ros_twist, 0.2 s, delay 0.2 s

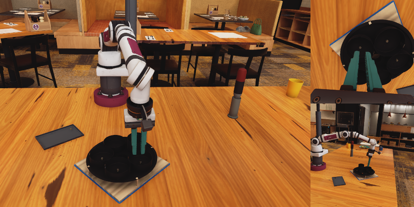R 526 102 83, -11 0 -99, 6 -100 -1, 13. Camera 1101 59 519, -89 13 -44, 13 99 4

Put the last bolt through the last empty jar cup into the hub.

twist: {linear: {x: -0.097, y: -0.097, z: 0.035}, angular: {x: 0.16, y: 0.23, z: 1.27}}
gripper: {position: 0.013}
